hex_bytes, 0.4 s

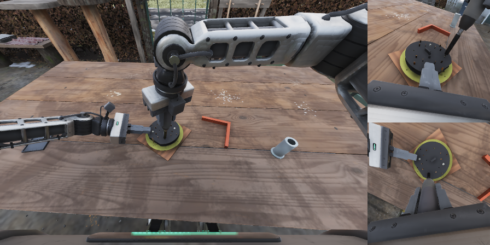R -52 276 245, -17 98 11, 81 7 59, 31. L -146 397 291, 92 37 16, 17 0 -99, 0. Base. Head 0 50. Camera 450, 0 77 64, 100 0 0

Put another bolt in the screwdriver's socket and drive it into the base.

7E87FD82A800800800CEB7EE7FE80A800800800F73800800800800800
